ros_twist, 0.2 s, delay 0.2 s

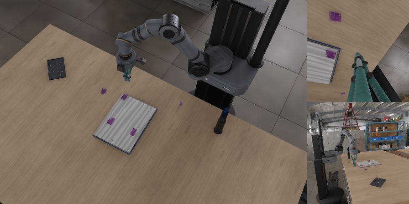R 367 -390 50, 0 0 -100, -39 -92 0, 3. Base. Camera 1207 263 1475, -46 -27 -84, -52 85 2

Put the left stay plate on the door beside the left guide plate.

twist: {linear: {x: 0.084, y: 0.020, z: 0.024}, angular: {x: 0.00, y: -0.03, z: -1.08}}
gripper: {position: 0.000}
cmd_vel: {linear: {x: 0.000, y: 0.000}, angular: {z: 0.00}}
